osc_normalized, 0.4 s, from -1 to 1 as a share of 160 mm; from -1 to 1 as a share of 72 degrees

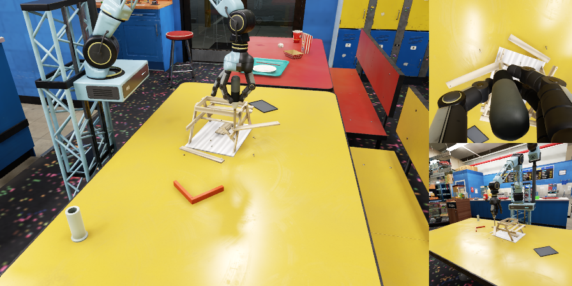R 640 -97 246, -4 -6 -100, -100 -2 4, 24, tips 0 -21 175, 30 20 177, 0 26 178, -30 95 176. Base. Camera 729 -1325 729, -13 86 -49, 99 14 -1

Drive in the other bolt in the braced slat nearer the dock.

[-0.023, -0.003, 0.000, -0.001, 0.000, 0.216, 0.88, 0.000, 0.000, 0.000, 0.000, 0.000, 0.000, 0.000, 0.000, 0.000, 0.000, 0.000, 0.000, 0.000, 0.000, 0.000]
